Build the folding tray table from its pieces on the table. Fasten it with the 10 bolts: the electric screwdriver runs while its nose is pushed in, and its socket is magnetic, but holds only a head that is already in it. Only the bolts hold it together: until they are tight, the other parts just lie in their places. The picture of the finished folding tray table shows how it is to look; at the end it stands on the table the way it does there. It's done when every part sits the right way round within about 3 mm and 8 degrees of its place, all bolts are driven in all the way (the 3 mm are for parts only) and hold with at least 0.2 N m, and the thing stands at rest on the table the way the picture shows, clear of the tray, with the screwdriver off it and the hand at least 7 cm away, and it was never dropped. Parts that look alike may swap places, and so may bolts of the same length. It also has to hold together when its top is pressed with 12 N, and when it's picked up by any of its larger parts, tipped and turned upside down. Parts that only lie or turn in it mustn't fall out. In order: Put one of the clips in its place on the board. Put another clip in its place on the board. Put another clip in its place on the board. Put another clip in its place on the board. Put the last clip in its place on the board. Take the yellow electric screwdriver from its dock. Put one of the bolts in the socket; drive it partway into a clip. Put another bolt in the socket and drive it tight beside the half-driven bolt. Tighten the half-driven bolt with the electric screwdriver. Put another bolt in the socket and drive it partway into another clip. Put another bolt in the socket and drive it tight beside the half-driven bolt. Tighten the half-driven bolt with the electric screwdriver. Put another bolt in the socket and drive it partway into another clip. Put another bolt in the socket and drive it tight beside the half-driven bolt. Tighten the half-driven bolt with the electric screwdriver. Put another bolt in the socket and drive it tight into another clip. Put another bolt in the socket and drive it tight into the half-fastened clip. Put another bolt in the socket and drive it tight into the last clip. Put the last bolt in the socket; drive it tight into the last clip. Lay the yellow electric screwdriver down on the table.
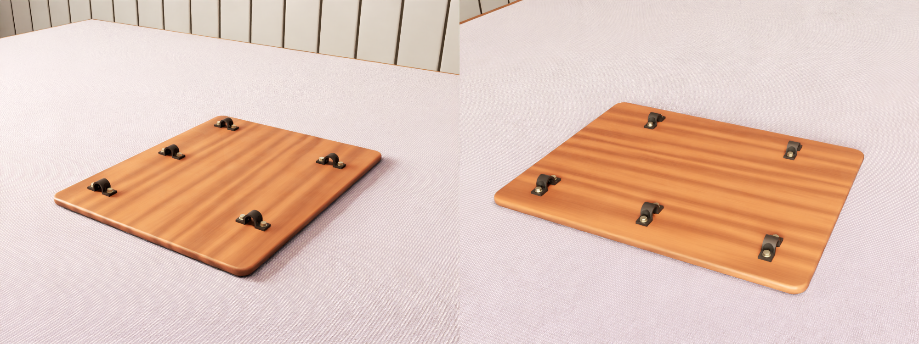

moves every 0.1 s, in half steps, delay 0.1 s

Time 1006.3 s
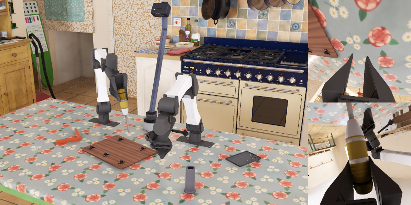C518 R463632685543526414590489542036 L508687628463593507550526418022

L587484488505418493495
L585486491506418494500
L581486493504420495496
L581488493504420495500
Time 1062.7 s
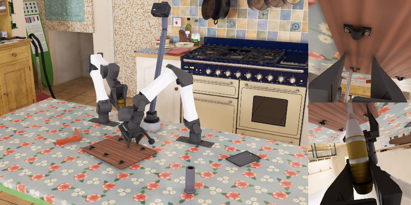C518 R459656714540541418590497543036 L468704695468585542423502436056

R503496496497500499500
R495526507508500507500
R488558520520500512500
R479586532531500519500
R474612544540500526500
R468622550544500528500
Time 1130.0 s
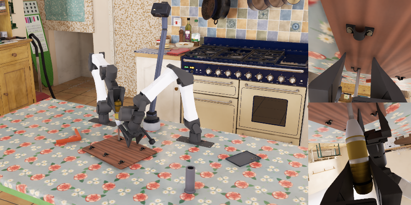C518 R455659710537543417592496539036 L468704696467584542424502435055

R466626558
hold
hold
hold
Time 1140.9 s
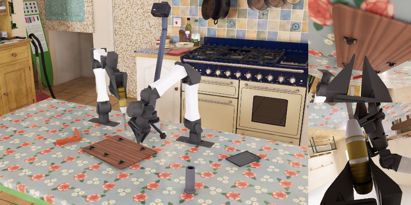C518 R462633693542531414591491541036 L480694676462588528437498422018

R516420454470498483500 L600510430491472492500
R511442471476498486500 L602506433491472492500
R508444482 L606502436490470490500
L611502440491470489500
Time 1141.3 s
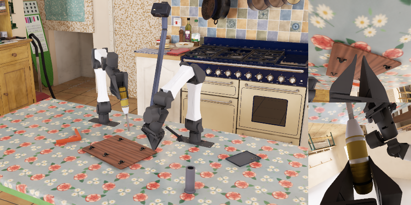C518 R464631685543525413590489542036 L501696659461591513456494411012

L616502449493470488500
L622502459495470487500
L623502470495470487500
L624500476497468486500
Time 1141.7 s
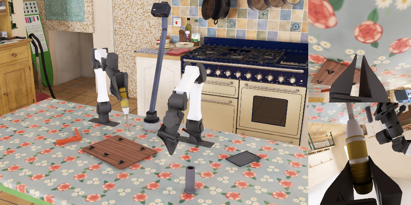C518 R464631685543525413590489542036 L519696649466594502473492404012

L622500480498470485500
L621498478501470486500
L623498481501470486500
L625500485504470486500
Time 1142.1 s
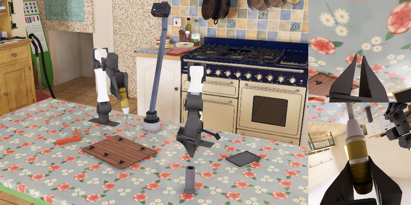C518 R464631685543525413590489542036 L543696643475596492493490401012

L628500494504470486500
L626498504504470486500
L622496514507472487500
L620494517508474489500
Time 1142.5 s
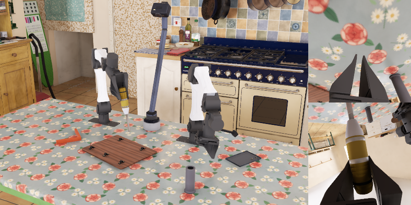C518 R464631685543525413590489542036 L567696641485598489514491401012

L619494524508474489500
L616496531508474491500
L611500538509474492500
L610502544511474491500
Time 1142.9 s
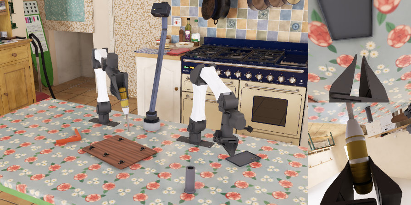C518 R464631685543525413590489542036 L590695645494599490531492405012

L605504551511476491500
L598506552509478492500
L574522546507484496500
L544540533506490499500
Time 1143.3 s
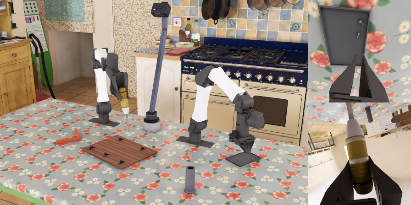C518 R464631685543525413590489542036 L610696654501600494547495412012

L521544518
R505438488 L507540512
L503530510
hold
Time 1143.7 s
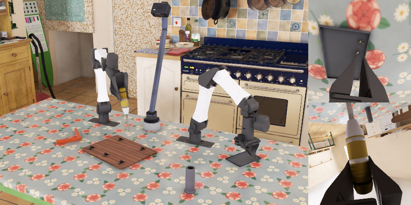C518 R464631685543525413590489542036 L615701658501600495551495414012

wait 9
L505508504
L503506501502498499500
L503504498497494499500
L504500495495492498500
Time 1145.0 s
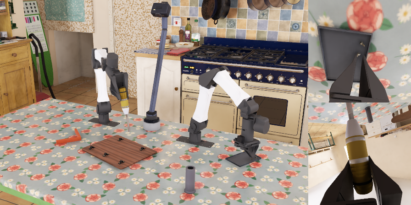C518 R464631685543525413590489542036 L615703658501600496551496414012

L502504495497494499500
L499514503502496503500
L497522506506498506500
L496524505
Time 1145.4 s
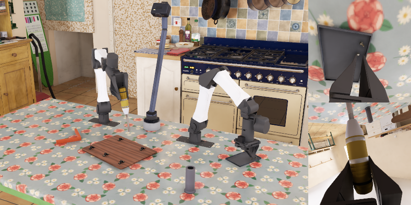C518 R464631685543525413590489542036 L615703658501600495554495416012

L498518504505498504500
L495516503
L496516505505498504500
hold
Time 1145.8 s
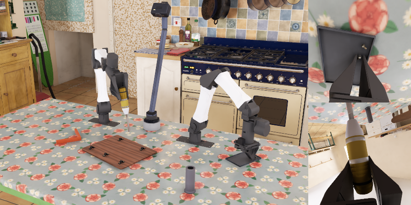C518 R464631685543525413590489542036 L614705658499600497554498416012

hold
L499512503
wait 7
L497512502504500503497
hold
L499512503502498503497
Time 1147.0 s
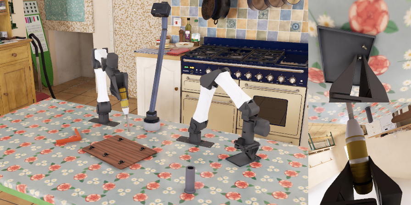C518 R464631685543525413590489542036 L614705658499600498554499416009

hold
hold
hold
hold
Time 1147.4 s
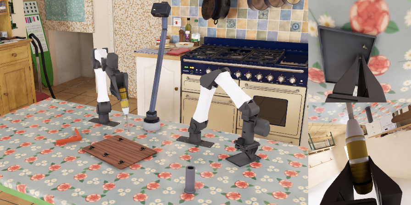C518 R464631685543525413590489542036 L614705658499600497554499416006

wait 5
L498504501
L499488498500498500500
L498482497499488498500
L498488497499468498500
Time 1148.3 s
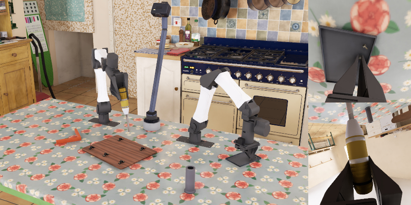C518 R464631685543525413590489542036 L614705659498600498556499417006

L498492497499448498500
L500494496499434498500
L502498499499422498500
L503502505499416498500
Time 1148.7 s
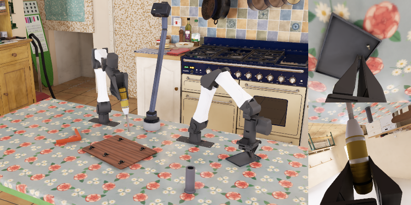C518 R464631685543525413590489542036 L614703658501600496582497442006

L503502505499416498500
L505502504499416498500
L506500503499416498500
L505502504499416498500
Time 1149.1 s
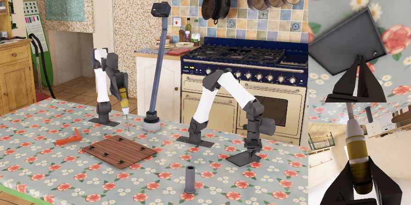C518 R464631685543525413590489542036 L613704659503600496600497496006

L503504505499420498500
L501508506501430497500
L501512506502448499500
L501518506502470499500
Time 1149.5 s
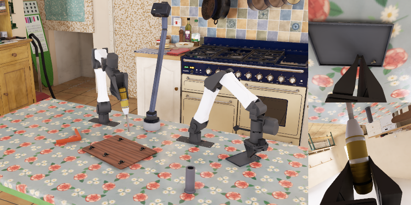C518 R464631685543525413590489542036 L612704660505600497590497544006

L501520506502486499500
L501520506
hold
hold
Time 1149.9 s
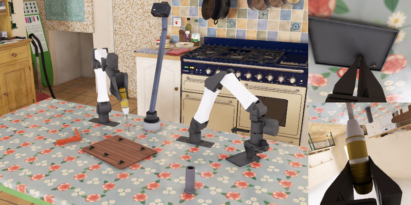C518 R464631685543525413590489542036 L611706660505600497586497552006

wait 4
L502506503502498499500
L504496500499500498508
L506492499498500497500
hold
L506492499
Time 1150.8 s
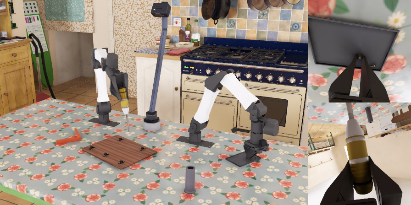C518 R464631685543525413590489542036 L611705660505600497586497551014

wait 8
L506486499
L505480497
L505474497
L508472498496502497503
L504474491493514495500
L502480483487530493497
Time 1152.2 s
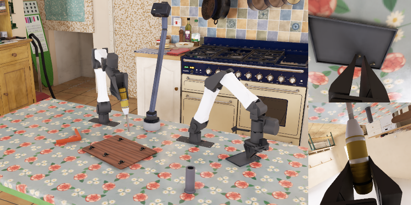C518 R464631685543525413590489542036 L611704660505600497586497551017

L501486481486538492500
L499496482486540492497
L497500486490530494500
L497498490
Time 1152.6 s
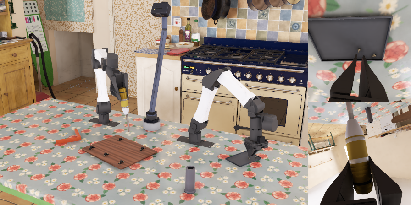C518 R464631685543525413590489542036 L612702657508599489595496531011

L498496492495506498500
hold
hold
L498494492495504498503
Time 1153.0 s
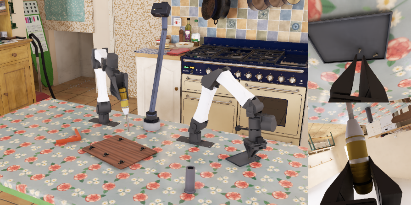C518 R464631685543525413590489542036 L612702657508599487596496526011

hold
L501494493496502497497
hold
hold
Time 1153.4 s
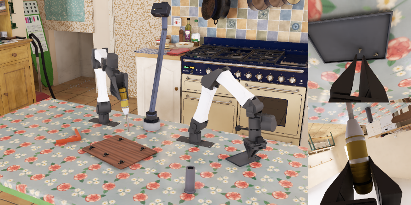C518 R464632685543525413590489542036 L612702657508599487596496526011

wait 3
L501494493496502497503
L502496495496498497500
L504496495498494497497
L506496494497490495500
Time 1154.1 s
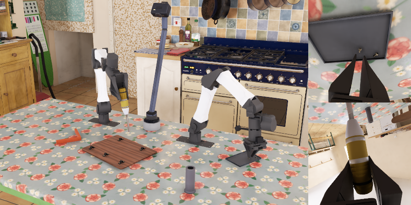C518 R464632685543525413590489542036 L612702657508599487596496528014

L507500496500490496500
L502510499503494501500
L497520504505498504500
L497522502506500506500
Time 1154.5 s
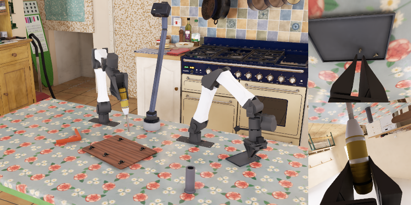C518 R464632685543525413590489542036 L612703657508599488595496531011

L497520502
L497516502504500503503
L498514501504500503500
L498514501504500503497
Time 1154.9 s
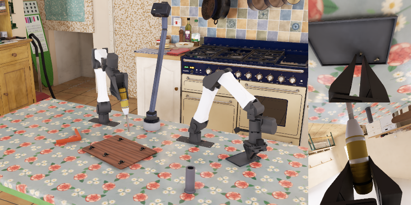C518 R464632685543525413590489542036 L612705657506599490595497531014

hold
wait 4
L498510501503500501503
hold
hold
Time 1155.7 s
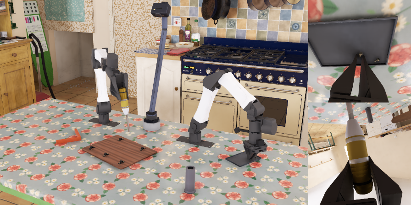C518 R464632685543525413590489542036 L612705658506599490595497531012

L500510500501500502497
hold
hold
hold
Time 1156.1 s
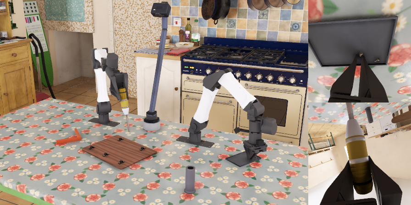C518 R464632685543525413590489542036 L612705658506599490595497531011

hold
hold
L498510501503500501489
hold
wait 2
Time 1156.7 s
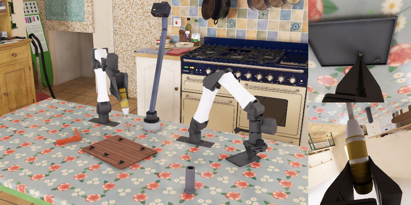C518 R464632685543525413590489542036 L612705658506599490595497531001

hold
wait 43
L500502500
L502480499499500498500
L502456495497500499500
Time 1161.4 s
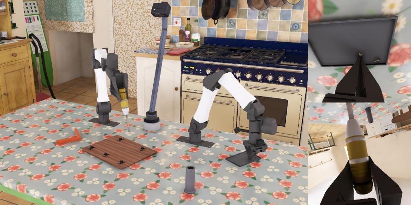C518 R464632685543525413590489542036 L612705658506599491595497531001

L495434487495500498500
L484426475491500500500
L460436461490496506500
L433456446489496513500
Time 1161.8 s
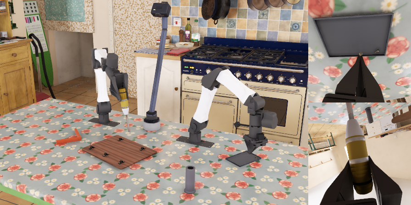C518 R464632685543525413590489541036 L609696656504599489595499532001

L407476440490494519500
L391490445493494525500
L378498451497492527500
L373504459502492529500
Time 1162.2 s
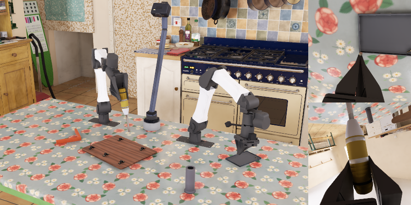C518 R464632685543525413590489541036 L592694644492598484593513535001

L372508469507492528500
L379506472507494528500
L378506475509494527500
L378506479511492528500
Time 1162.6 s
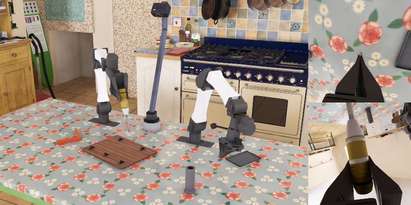C518 R464632685543525413590489541036 L569694636476596484587528540001

L377508489513492527500
L377508498515494526500
L377506505519494526500
L378504512521494525500
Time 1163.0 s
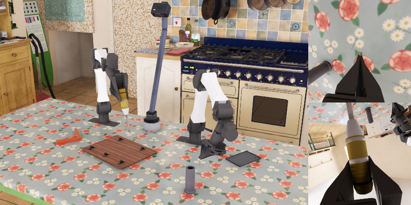C518 R464632685543525413590489541036 L545694634461591490580539546001

L380504519522494522500
L382506527523496521500
L387508532525496520500
L391508534527496519500
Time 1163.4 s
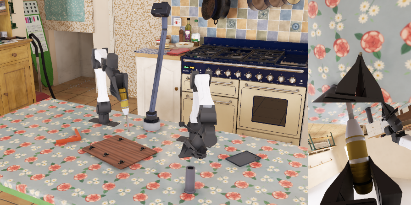C518 R464632685543525413590489541036 L522693638448585501572543554001

L395506541530496517500
L400502547532498516500
L404500554533498514500
L406498558535498510500
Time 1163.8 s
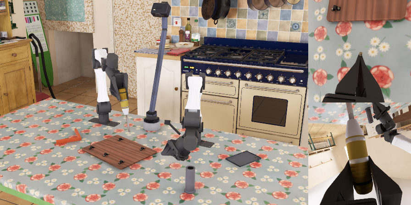C518 R464632685543525413590489541036 L503693646439578516566539564001

L412494564537500509500
L416490566538500506500
L421488572539500503500
L425488575540502502500
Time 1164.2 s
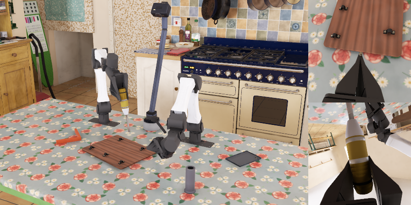C518 R464632685543525413590489541036 L486690658435569533564527572001

L434492574539502501500
L440494573538502499500
L449496568535504496500
L458494556528504496500
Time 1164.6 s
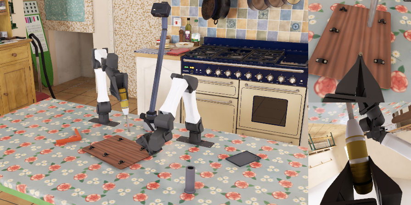C518 R464632685543525413590489541036 L473687672436559549565508575001

L472488539515502498500
L481484527
L486484520502500503500
L487482514
